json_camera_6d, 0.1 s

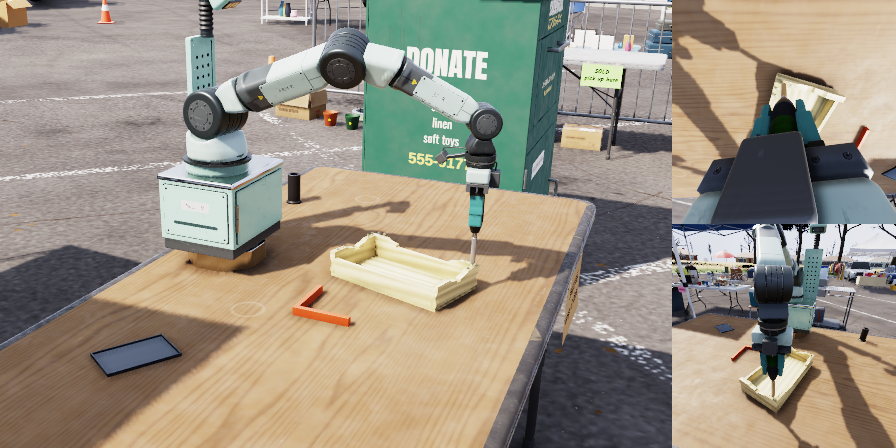R 316 -13 1804, -1 94 34, -24 32 -92, 33. Camera 770, 2 -94 -34
{"arm": {"position": [0.316, -0.013, 1.804], "rotation": [0.970, 0.094, -0.223, -0.241, 0.323, -0.915], "gripper": 0.033}}

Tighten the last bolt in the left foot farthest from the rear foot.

{"arm": {"position": [0.316, -0.014, 1.805], "rotation": [0.970, 0.095, -0.222, -0.241, 0.322, -0.915], "gripper": 0.000}}
